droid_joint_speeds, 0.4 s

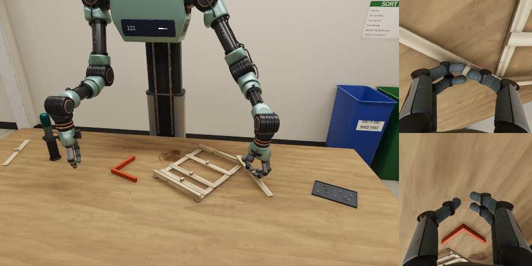R joints 9 -1 80 0 -90 155, 458 -227 69, -3 1 -100, -90 -43 2, 16, tips 0 -17 145, 12 16 147, -12 16 147. L joints 4 31 63 35 -80 41, 368 475 26, -14 -7 -99, -55 -83 14, 1, tips 0 10 129, 12 -9 131, -12 -5 129. Torso joints 864. Base. Camera 1240 361 605, -90 -11 -43, -13 99 1

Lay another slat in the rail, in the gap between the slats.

[0.00, 0.00, 0.00, 0.00, 0.00, 0.00, 0.87, 0.000, 0.000, 0.000, 0.000, 0.000, 0.000, 0.000, 0.000, 0.000, -0.05, 0.06, 0.15, 0.05, -0.09, 0.07, 1.00, 0.000, 0.000, 0.000, 0.000, 0.000, 0.000, 0.000, 0.000, 0.000, 0.000, 0.000, 0.000, 0.000]
